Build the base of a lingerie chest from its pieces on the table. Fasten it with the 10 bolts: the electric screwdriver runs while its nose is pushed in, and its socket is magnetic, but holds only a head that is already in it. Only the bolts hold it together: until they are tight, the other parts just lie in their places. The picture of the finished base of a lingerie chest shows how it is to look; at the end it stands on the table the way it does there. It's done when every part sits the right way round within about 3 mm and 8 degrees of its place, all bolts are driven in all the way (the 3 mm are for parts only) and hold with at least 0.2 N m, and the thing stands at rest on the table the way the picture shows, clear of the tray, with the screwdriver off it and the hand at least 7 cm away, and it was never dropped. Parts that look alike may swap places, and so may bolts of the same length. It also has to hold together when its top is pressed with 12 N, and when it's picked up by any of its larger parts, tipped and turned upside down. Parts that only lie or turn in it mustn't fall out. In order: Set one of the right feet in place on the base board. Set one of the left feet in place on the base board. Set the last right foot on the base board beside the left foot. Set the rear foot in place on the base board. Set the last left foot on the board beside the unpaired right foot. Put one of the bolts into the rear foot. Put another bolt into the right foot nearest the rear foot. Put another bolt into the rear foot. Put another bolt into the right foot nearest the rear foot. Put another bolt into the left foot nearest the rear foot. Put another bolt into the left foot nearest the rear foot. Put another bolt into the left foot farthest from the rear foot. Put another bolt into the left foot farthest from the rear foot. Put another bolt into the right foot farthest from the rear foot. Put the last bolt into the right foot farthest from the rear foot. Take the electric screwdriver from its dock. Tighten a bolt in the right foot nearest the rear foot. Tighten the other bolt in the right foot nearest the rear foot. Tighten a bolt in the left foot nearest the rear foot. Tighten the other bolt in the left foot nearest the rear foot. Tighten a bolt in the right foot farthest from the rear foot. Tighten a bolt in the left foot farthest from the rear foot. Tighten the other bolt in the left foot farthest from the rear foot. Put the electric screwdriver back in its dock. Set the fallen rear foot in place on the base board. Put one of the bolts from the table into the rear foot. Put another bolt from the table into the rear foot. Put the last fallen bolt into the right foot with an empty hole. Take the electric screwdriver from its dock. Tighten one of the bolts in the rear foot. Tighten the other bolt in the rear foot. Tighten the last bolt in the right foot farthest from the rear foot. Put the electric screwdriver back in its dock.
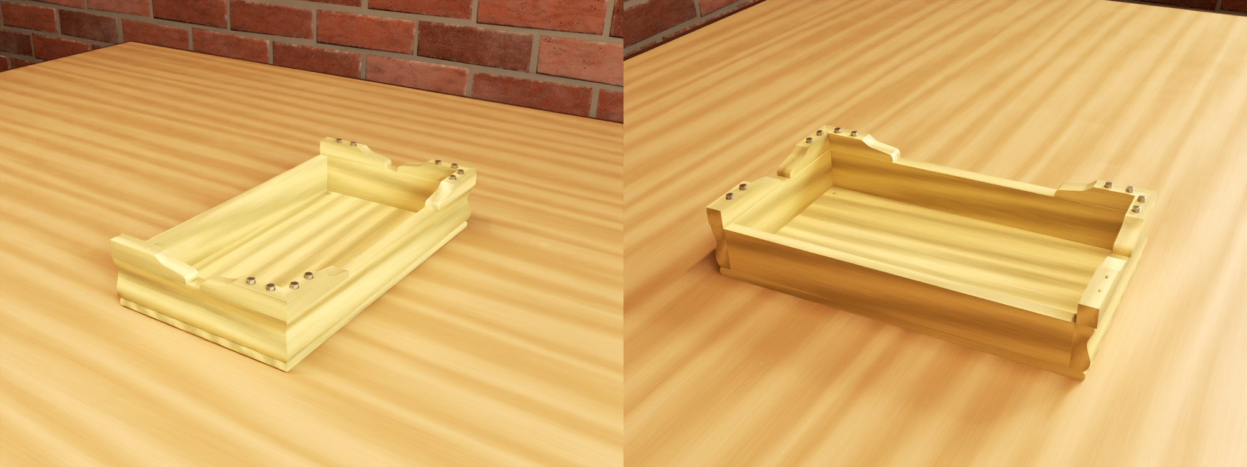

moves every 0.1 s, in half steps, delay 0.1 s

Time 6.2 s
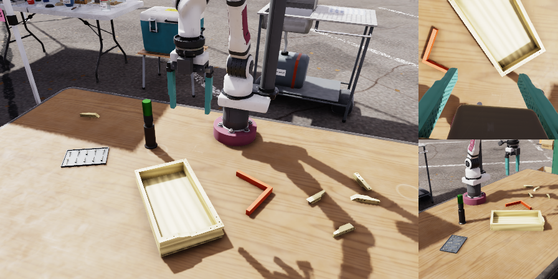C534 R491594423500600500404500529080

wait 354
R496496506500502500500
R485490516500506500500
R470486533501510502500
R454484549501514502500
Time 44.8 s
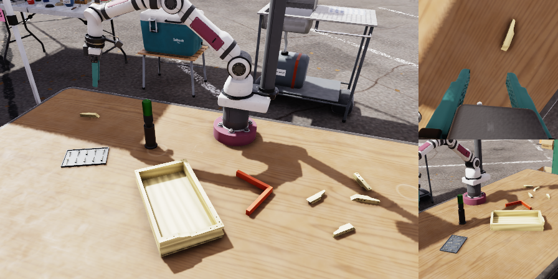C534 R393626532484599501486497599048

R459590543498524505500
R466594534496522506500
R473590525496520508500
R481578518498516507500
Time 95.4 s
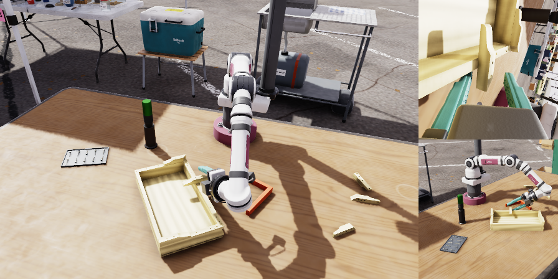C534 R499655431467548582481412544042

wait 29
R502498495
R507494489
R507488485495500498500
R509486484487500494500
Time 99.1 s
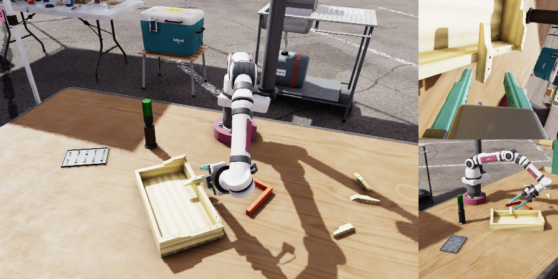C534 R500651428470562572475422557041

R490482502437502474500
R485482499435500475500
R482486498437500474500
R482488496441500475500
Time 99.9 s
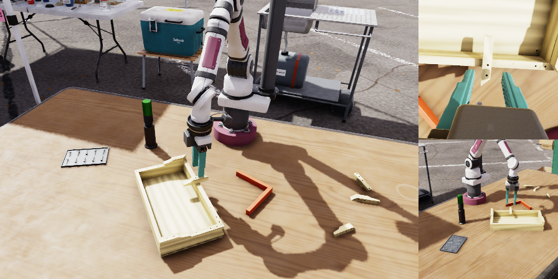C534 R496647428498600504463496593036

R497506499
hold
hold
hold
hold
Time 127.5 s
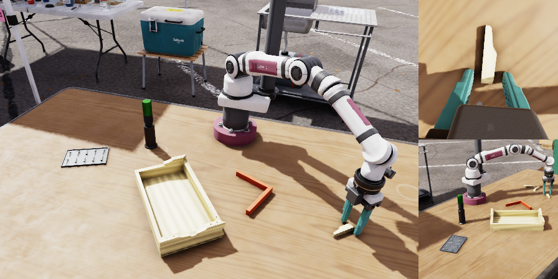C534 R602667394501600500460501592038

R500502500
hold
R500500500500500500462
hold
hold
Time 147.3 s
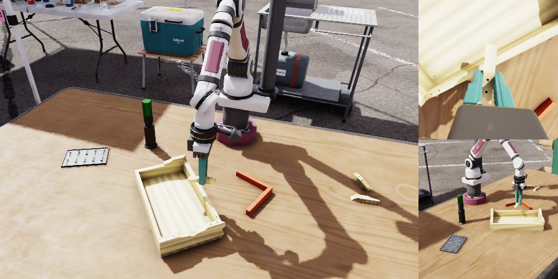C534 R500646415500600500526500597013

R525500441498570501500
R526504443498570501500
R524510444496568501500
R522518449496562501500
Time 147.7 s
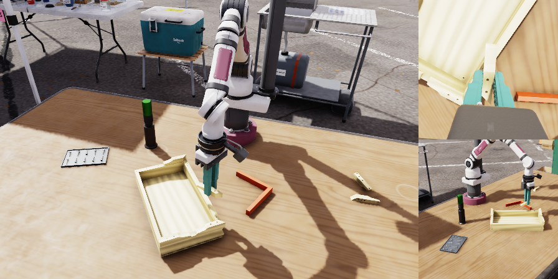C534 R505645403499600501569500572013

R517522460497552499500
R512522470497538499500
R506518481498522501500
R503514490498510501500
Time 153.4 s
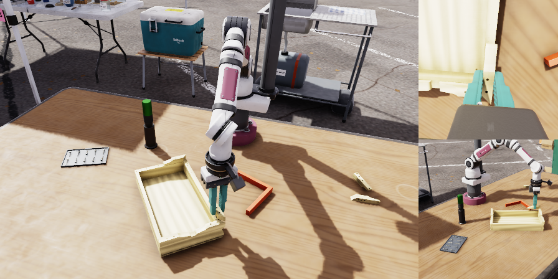C534 R509653394499600500593501538013

R501518497
R501514497
R501508497
R500506500
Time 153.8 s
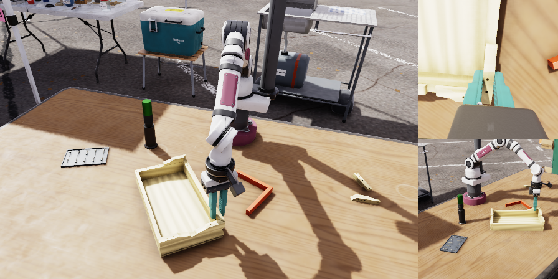C534 R510656393499600500593501538013

R500506500
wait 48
R500504500500500500514
R500504500500500500511
R500504500
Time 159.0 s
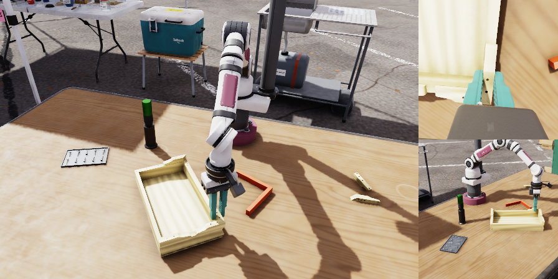C534 R510657393499600500593501538016

hold
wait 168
R500498500
R500490500
R501478502500498500500
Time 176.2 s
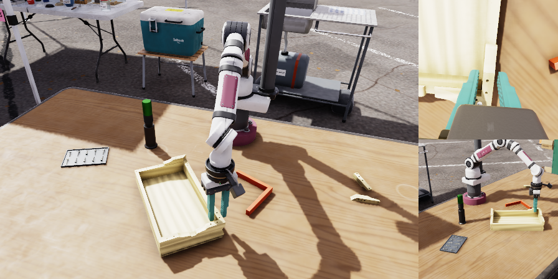C534 R510657393499600500593501538024

R505464509500492500500
R513452517500480500500
R527444526500466500500
R541442536502454499522
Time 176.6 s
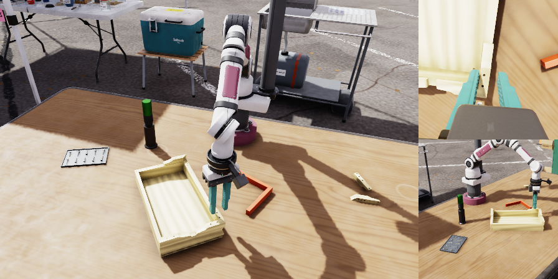C534 R511650395499600499590501544024

R557448545502444499500
R573458552502438499500
R584472554501434497500
R592482551501432497500
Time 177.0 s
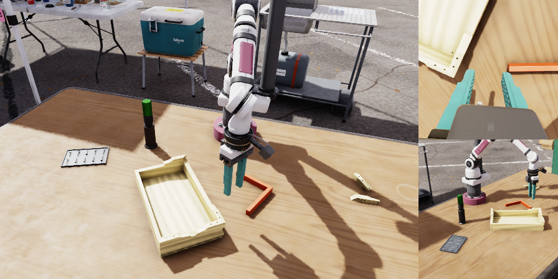C534 R522640403499600498568502573043

R596492550504432499500
R597498549504434499500
R599502546503434497500
R600504544501434497500
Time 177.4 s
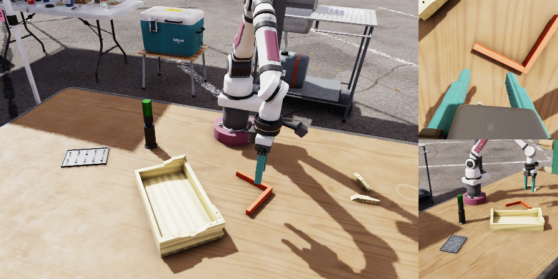C534 R541637413499600499527501596046

R600508544501432497500
R600512544501432497500
R599516542503434497500
R601518541501432497500
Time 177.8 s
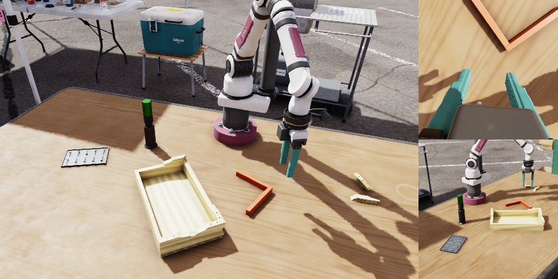C534 R561639421500600499480501598046

R601518541501432497500
R598520540501432497500
R598522538501434497500
R598522540501432497500
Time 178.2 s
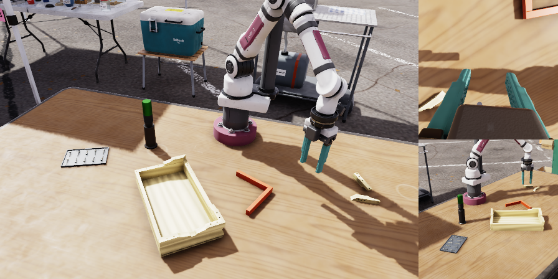C534 R581642429500600499438501578046

R600524539501432497500
R600524539501432497500
R600526539501432497500
R598526538501434497500
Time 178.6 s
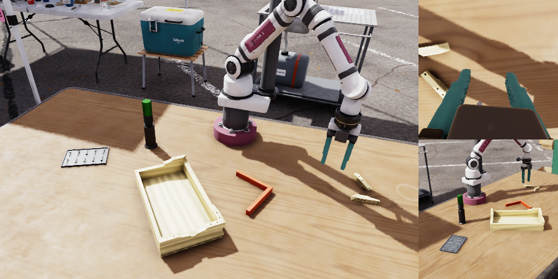C534 R601647437500600500409500541046

R594528535501436497500
R587528533501440497500
R572530526501450497500
R553528521501464497500
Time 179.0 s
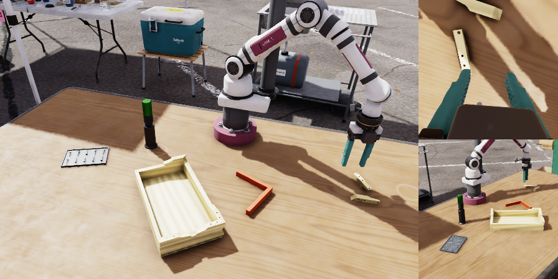C534 R620652444500600500400500497046

R532524511500478496500
R515516505
R505510502499496498500
hold
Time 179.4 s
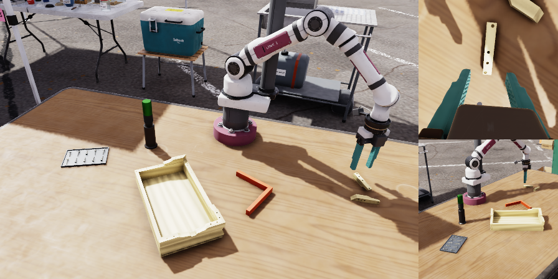C534 R628657446501600500402501480046

hold
hold
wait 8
R500504500500500500490
R500512500
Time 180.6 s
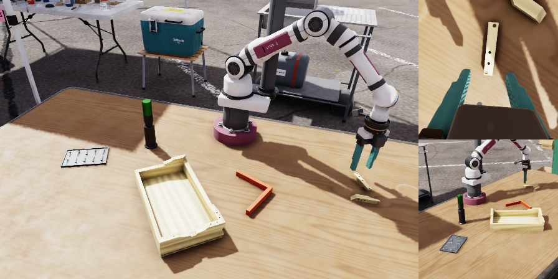C534 R628657447501600500402501479046

R500524500
R500534500503500501500
R498536501
R500532500
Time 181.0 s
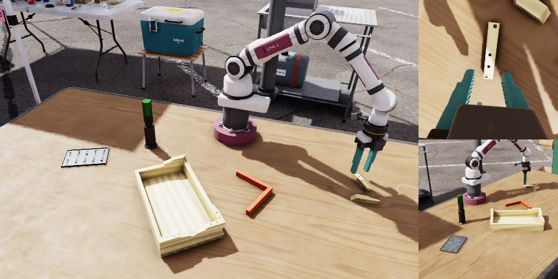C534 R628662447501600501402501479036

R500526500
R500518500
R500510500
R499504498
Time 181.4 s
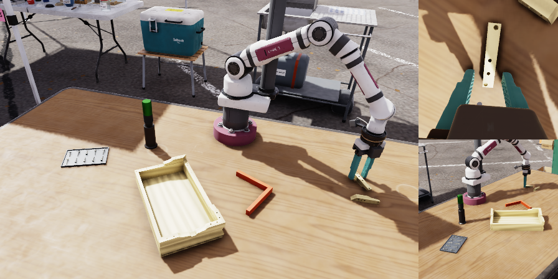C534 R628667447500600501402501479036

hold
R500500500
R500500500500502500464
hold
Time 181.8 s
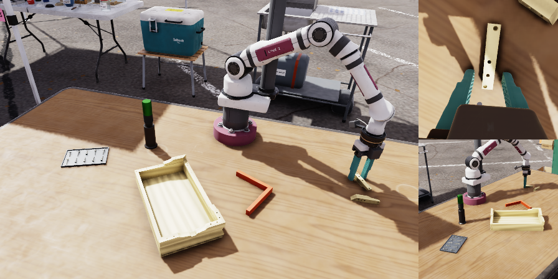C534 R628668447500600501402501479036

R500500500500500500500
hold
hold
hold
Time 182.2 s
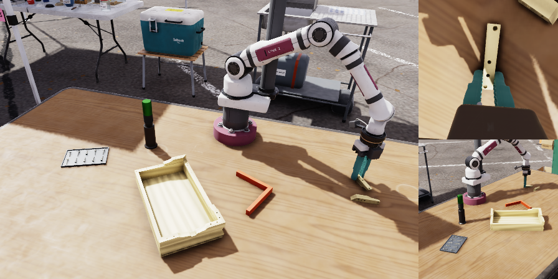C534 R628668447500600501402501479013

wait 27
R498492501
R496482500501502502500
R483470496504506505500
R467460493507508508500
R447454490511514511500
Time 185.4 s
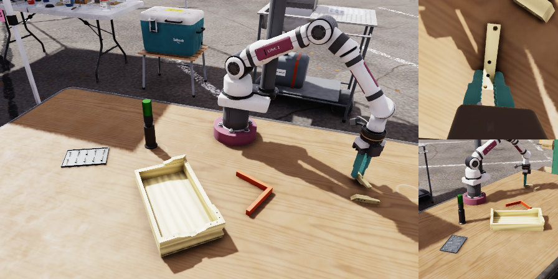C534 R626665446499600502402500481013

R429454486513518517500
R412458482514520520500
R404464478515522522500
R399472476515522524500
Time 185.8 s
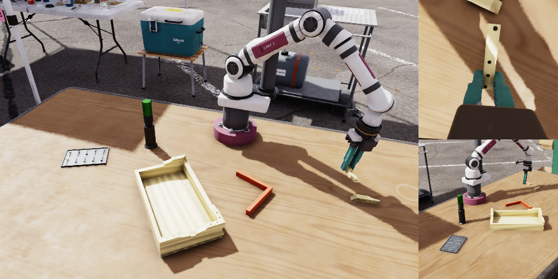C534 R613655444491599511401492492013

R397476475514522527500
R397480475512520527500
R398484474512520527500
R396486473512520527500
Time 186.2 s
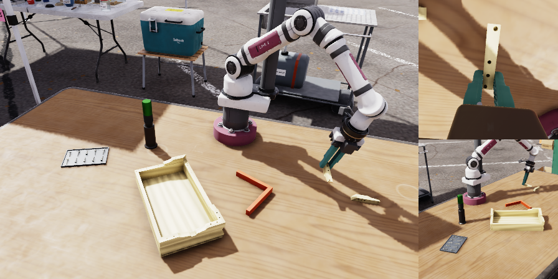C534 R592650439479595523403477506013

R394488474511520528500
R394492474509520529500
R394494474509520529500
R396494473509518529500
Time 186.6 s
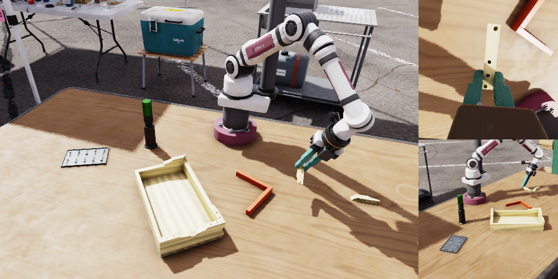C534 R571648434467588534410460517013

R396494473507518529500
R396496473507516531500
R396498473506516532500
R396500473506514532500
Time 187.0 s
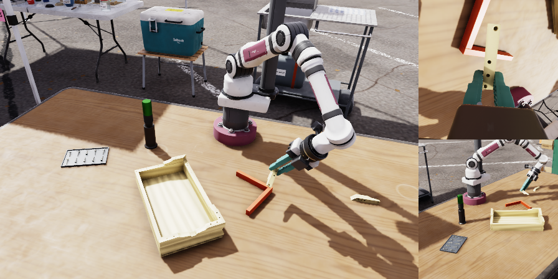C534 R550647428456578544422442525013

R396500473505514530500
R394502474506514532500
R394506474504512533500
R398512474504510533500
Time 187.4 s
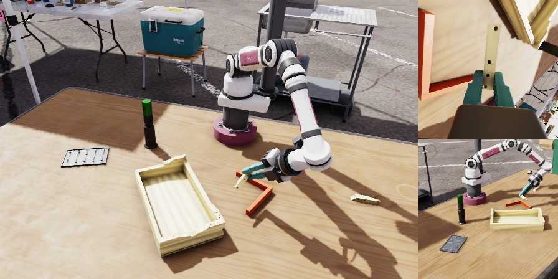C534 R529646423447566553439427530013

R405518476503510531500
R418522480502508527500
R434526482500506523500
R457524488500502517500
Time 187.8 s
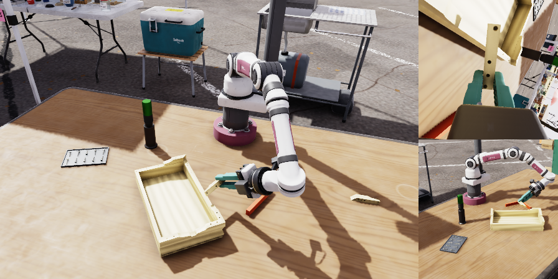C534 R509649418440553560458415532013

R478520493
R492512496
R497504497500500500500
hold
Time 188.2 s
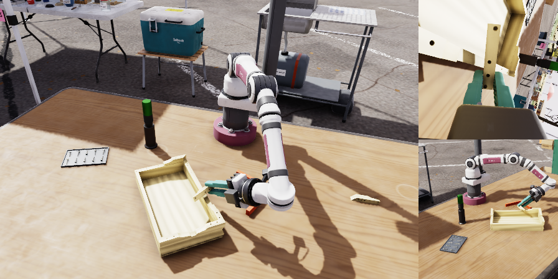C534 R503653417436548561465412533013

R500500500
hold
hold
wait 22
R500504500
